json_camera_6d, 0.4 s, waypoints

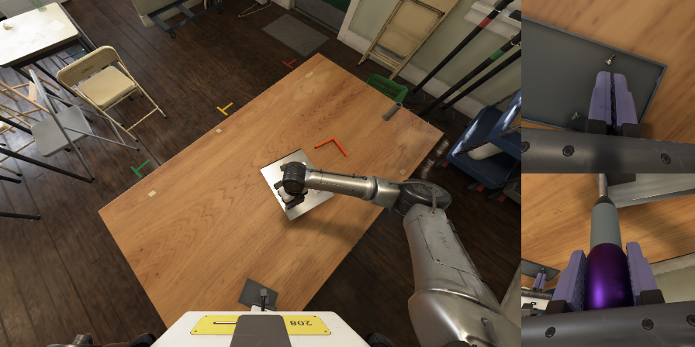R 128 107 697, 12 56 82, 88 -44 18, 36. L 17 525 720, 10 -4 99, 97 23 -9, 2. Base. Head 0 69. Camera 883, 0 -36 -93
{"right": {"position": [0.128, 0.107, 0.697], "rotation": [-0.463, -0.699, 0.545, 0.879, -0.443, 0.179], "gripper": 0.036}, "left": {"position": [0.017, 0.525, 0.720], "rotation": [0.226, -0.972, -0.060, 0.969, 0.231, -0.090], "gripper": 0.002}, "base": [0.000, 0.000, 0.000], "head": [0.002, 1.200]}

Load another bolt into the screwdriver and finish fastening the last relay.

{"right": {"position": [0.129, 0.109, 0.700], "rotation": [-0.463, -0.700, 0.544, 0.879, -0.442, 0.180], "gripper": 0.000}, "left": {"position": [0.016, 0.526, 0.721], "rotation": [0.225, -0.972, -0.061, 0.969, 0.230, -0.091], "gripper": 0.000}, "base": [0.000, 0.000, 0.000], "head": [0.003, 1.200]}
